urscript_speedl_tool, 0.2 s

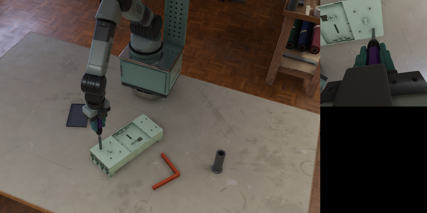R -198 1123 979, -1 100 0, -70 0 -71, 27. Camera 1347, 3 72 70, 100 -4 0

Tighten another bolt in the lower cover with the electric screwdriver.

speedl(in_tool([0.002, 0.011, 0.013, 0.00, 0.00, 0.00]), a=5)
rq_move(255)
